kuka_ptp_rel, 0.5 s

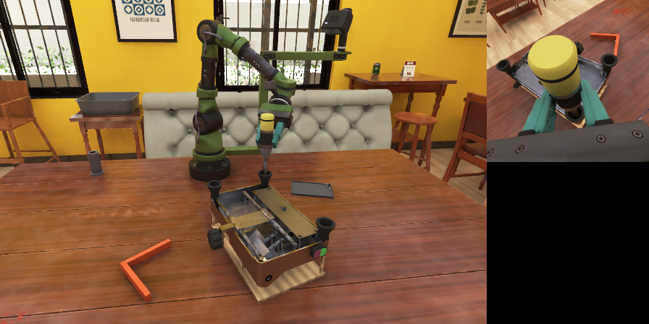R joints -42 0 15 125 -85 82 -84, 316 161 247, 72 -41 -56, -50 -87 -1, 37. Camera 1075 -6 535, -90 12 -42, 13 99 1

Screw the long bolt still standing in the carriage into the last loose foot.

PTP_REL {A1 -0.04, A2 0.22, A3 0.05, A4 0.04, A5 -0.09, A6 -0.04, A7 0.30}
GRIP(27.6)
